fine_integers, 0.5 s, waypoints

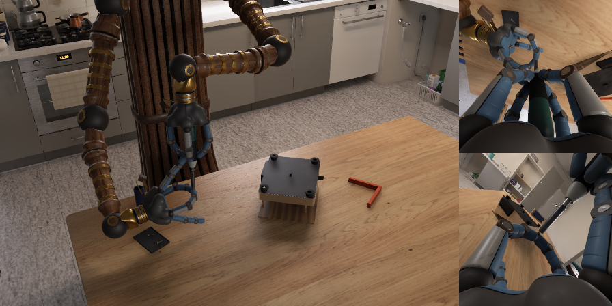R 663 -192 941, 1 99 15, 100 -1 0, 0, tips 0 -8 163, 134 0 167, 1 8 163, -134 0 167. L 651 -193 1080, 9 -4 -100, -92 39 -10, 24, tips 0 22 178, 17 0 178, 0 -22 178, -28 1 178. Base. Camera 1850 -609 1832, -78 36 -51, 44 90 -4
66254,-19191,94135,-11071,-10926,-12878,0,0,-758,16257,13442,-37,16677,105,798,16266,-13394,-4,16707,65127,-19292,107962,-17072,25741,-1294,2422,0,2208,17789,1744,46,17846,10,-2174,17770,-2758,60,17779,0,0,0

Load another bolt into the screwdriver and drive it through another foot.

66232,-19149,94055,-11098,-10935,-12860,39,0,-682,16172,13507,-36,16563,157,625,16135,-13573,-4,16579,64960,-19300,109394,-17748,25133,-1379,924,300,8,16485,-642,-179,16434,-367,1718,14775,1043,34,15176,11,-10,-3
